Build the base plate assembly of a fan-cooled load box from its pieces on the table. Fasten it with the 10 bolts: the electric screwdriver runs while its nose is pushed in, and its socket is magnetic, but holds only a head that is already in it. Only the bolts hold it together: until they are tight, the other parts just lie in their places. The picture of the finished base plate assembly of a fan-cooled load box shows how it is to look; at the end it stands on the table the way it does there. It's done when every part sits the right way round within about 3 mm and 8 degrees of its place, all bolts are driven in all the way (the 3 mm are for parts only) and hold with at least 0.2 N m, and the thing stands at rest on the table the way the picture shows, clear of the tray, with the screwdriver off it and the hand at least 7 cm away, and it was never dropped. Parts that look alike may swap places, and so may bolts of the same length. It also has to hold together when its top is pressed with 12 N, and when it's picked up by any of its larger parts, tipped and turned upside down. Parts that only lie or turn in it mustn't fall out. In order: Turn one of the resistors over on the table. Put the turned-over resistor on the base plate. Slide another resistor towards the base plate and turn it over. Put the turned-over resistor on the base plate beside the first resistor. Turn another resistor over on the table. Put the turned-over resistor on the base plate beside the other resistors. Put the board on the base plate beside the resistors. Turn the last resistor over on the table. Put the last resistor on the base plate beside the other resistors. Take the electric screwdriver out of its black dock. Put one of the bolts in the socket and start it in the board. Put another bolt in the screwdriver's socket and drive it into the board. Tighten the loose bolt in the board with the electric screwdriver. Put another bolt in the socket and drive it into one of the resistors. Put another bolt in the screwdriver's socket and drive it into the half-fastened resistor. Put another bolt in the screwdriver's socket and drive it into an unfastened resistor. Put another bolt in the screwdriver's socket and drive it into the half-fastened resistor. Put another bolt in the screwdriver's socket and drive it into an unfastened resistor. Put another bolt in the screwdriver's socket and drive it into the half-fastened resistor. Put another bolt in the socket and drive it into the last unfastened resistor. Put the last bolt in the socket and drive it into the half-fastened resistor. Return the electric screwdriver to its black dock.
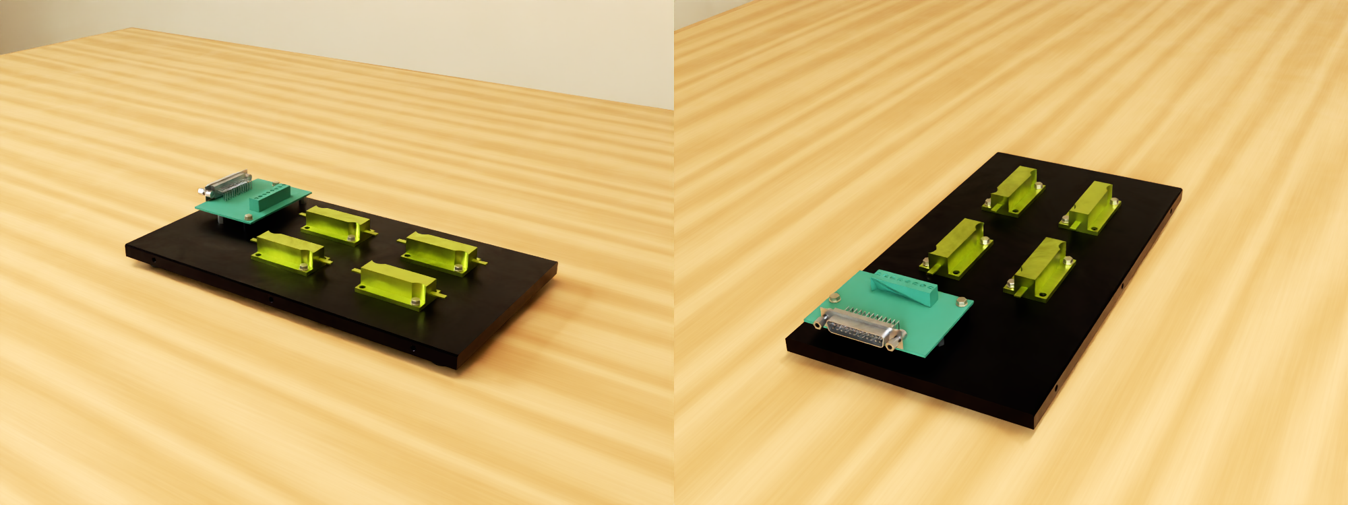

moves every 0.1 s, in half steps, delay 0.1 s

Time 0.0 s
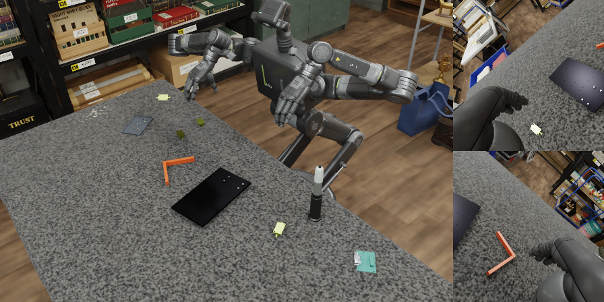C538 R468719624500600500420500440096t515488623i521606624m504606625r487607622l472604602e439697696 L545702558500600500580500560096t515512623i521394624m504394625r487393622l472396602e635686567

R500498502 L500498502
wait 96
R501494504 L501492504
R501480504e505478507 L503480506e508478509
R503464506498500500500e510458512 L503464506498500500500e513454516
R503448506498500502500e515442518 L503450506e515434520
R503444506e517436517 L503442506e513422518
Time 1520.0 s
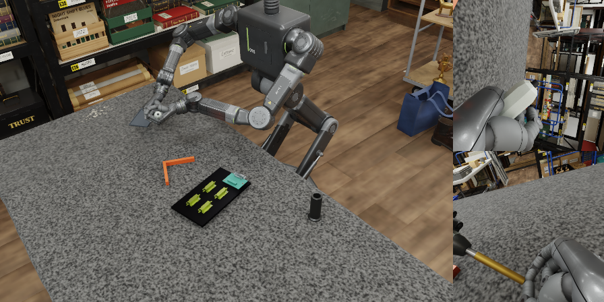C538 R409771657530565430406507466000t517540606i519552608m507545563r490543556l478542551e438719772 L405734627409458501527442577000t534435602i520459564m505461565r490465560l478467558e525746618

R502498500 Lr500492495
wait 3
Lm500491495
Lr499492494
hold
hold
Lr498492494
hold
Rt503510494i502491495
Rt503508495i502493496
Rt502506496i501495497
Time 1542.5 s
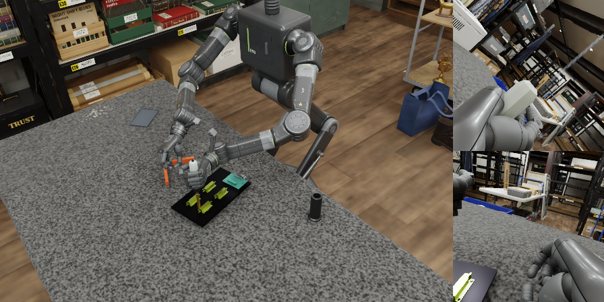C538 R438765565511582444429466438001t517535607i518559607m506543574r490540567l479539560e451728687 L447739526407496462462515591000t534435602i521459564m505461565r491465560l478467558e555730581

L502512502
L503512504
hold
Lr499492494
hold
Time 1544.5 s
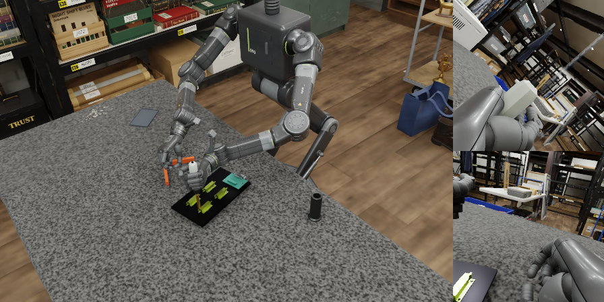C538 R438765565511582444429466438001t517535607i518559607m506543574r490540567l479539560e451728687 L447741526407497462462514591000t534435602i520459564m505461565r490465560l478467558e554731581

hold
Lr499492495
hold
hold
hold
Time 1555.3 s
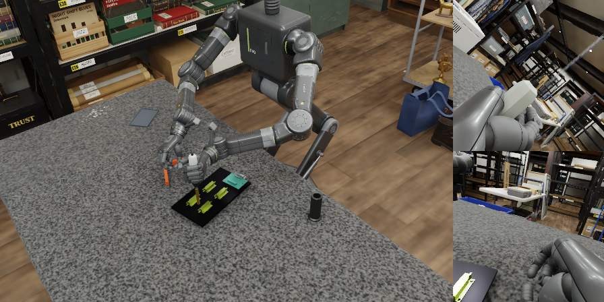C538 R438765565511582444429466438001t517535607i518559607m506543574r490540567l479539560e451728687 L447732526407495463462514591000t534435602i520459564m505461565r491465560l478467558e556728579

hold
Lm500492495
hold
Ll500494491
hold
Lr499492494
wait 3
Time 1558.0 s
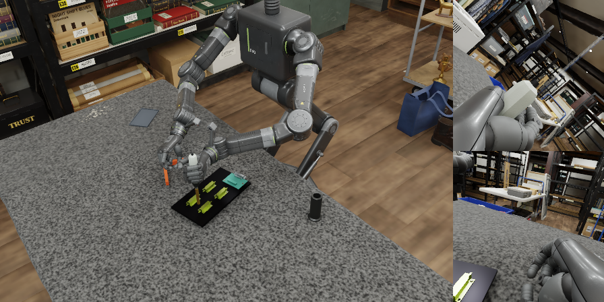C538 R438765565511582444429466438001t517535607i518559607m506543574r490540567l479539560e451728687 L447732526407495463462514591000t534435602i521459564m506461565r491465561l478467558e556728579

Li500493494r498492494
hold
hold
hold
hold
hold
Ll499494492
hold
hold
Li500494493l500494492
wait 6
Lr500492494
Ll501494492
hold
hold
hold
Lr499492494
Li501494493
hold
Ll500494492
Lm499492495r498492495
hold
hold
hold
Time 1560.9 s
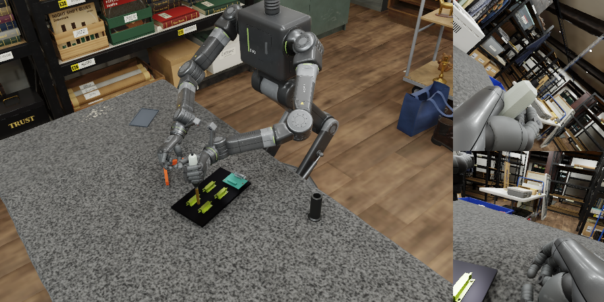C538 R438765565511582444429466438001t517535607i518559607m506543574r490540567l479539560e451728687 L447732526407495463462514591000t534435602i520459564m505461565r491465560l478467558e556728579

hold
hold
hold
Lm500492495r499492494
Li500493493
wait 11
Li500493494r500492495
hold
hold
hold
hold
Lr499492494
hold
hold
Li501494493
Lr498492494
Lm500492495
hold
hold
hold
Lr499492495
hold
hold
hold
Ll499494492
hold
hold
R499496506 L500490502l500494492
R497494517502500500500 L500470502
R490492534504500499500e474494525 L498444500i500493493
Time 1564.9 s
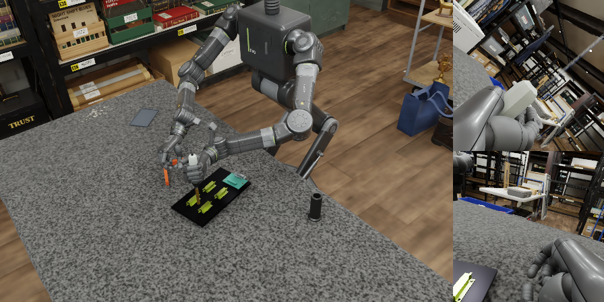C538 R438765565511582444430466438001t517535607i518559607m506543574r490540567l479539560e451728687 L447732526407495463462514591000t534435602i521459564m506461565r490465561l478467558e556728579

R478486561508502501500 L496414501
R468482585511504502500 L496402501e501462480
R468478601514504502500 L496412503l501493492
R471478606514504502500 L499440504
R470478611517504503500e449480586 L501468504
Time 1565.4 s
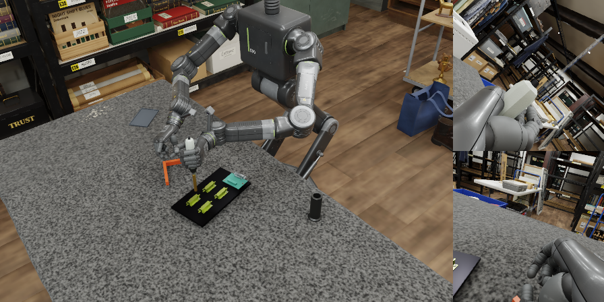C538 R432762581509586450428470437001t517535607i518559607m506543574r490540567l479539560e441727701 L446714525407495462462515591000t534435602i520459564m506461565r490465561l478467558e557721575

R466482611517504503500 L500486502
R466484609516502501500 Ll500494492
R464484612516502501500e466468587
R464482610516504501500
R463482608516504501500 Lr500492494
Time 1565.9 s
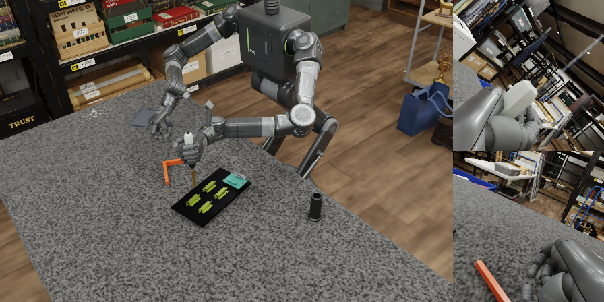C538 R423758609505592462427477436001t517535607i518559607m506543574r490540567l479539560e430722723 L446710525407495463462514591000t534435602i520459564m506461565r490465561l478467558e557720574

R462480612516504501500
R464478612514504502500e486458587
R464476612516504501500
R467476607516504501500
R469476605516504501500 Lr499492494
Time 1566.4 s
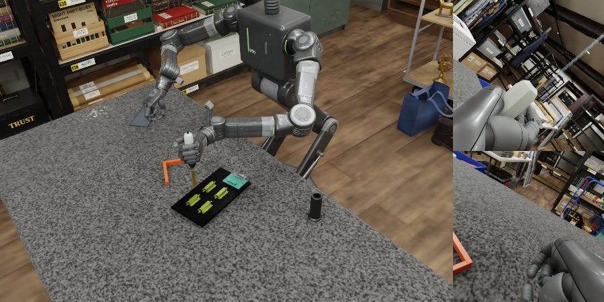C538 R413754637502597474424484436001t517535607i518559607m506543574r490540567l479539560e426712745 L446710526407495463462515591000t534435602i520459564m506461565r491465560l478467558e557720574

R469478605516504501500
R468480609516504499500
R468480609516504499500e517456578 L502496502m500491496
R464482610516504501500 Lr498492495
R463484608516504501500
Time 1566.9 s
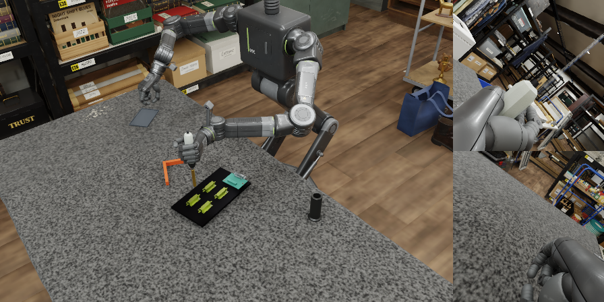C538 R405749664501599487422493438001t517535607i518559607m506543574r490540567l479539560e428702765 L446710526407495463462515591000t534435602i520459564m506461565r491465560l478467558e557720574

R468484599514504500500 Ll500494492
R473482584512504500500
R484486560508502501500 Lm499492495
R490490538506502501500
R497494517
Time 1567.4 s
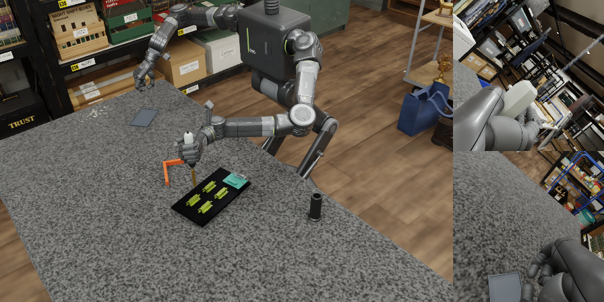C538 R397746687500600499420499440001t517535607i518559607m506543574r490540567l479539560e435695780 L446710526407495463462515591000t534435602i520459564m506461565r490465561l478467558e557720574

hold
Lr499492494
hold
Lm500492495
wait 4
B497503499
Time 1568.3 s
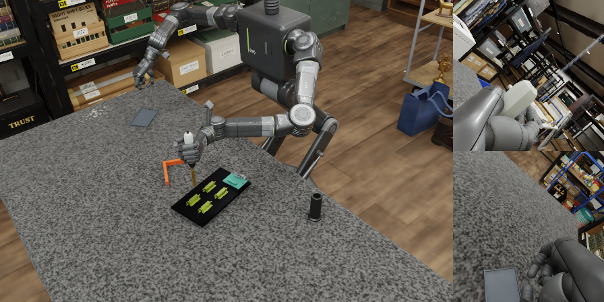C538 R396745689499600500420499440001t517535607i518559607m506543574r490540567l479539560e436694781 L446710526407495463462515591000t534435602i520459564m505461565r490465560l478467558e557720574

B488511498
R506496501 Lr500492494l500494493 B477522497
B467532495
B461538494
B459539494
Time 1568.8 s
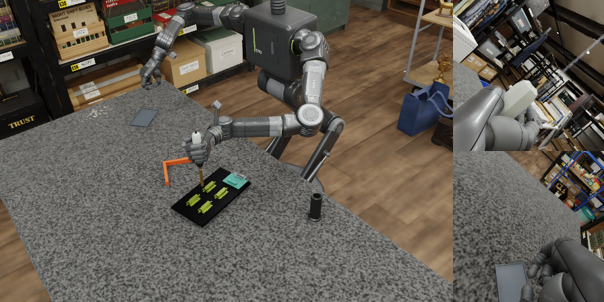C538 R407746690500600500419500441001t517535607i518559607m506543574r490540567l479539560e448694781 L455710526407495463463515592000t534435602i520459564m505461565r491465560l478467558e569720573

B463535494
B469530495
Lr499492494 B479520496
B491508499
Li501494493l500494492
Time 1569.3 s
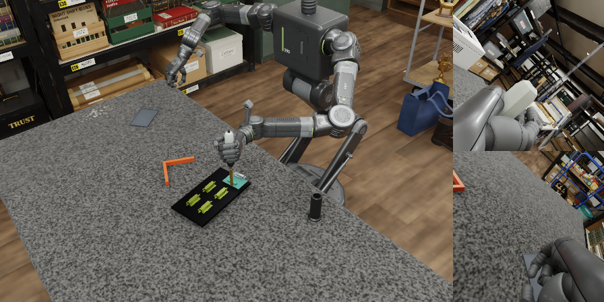C538 R434745690499600500418499443001t517535607i518559607m506543574r490540567l479539560e475694780 L479710525406495465465514593000t534435602i520459564m505461565r491465560l478467558e590720570

hold
Lr498492495
hold
hold
hold
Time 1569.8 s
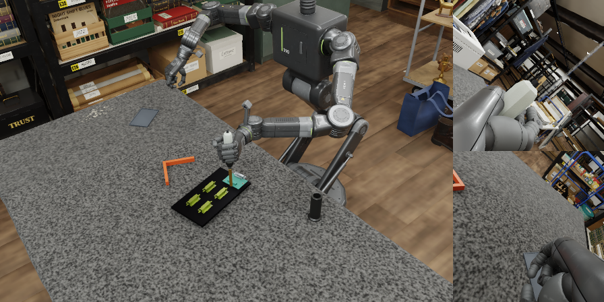C538 R433746690500600500418500442001t517535607i518559607m506543574r490540567l479539560e475694780 L477710525406495465465515592000t534435602i521459564m505461565r490465561l478467558e590720570

hold
Lr499492494
hold
hold
hold
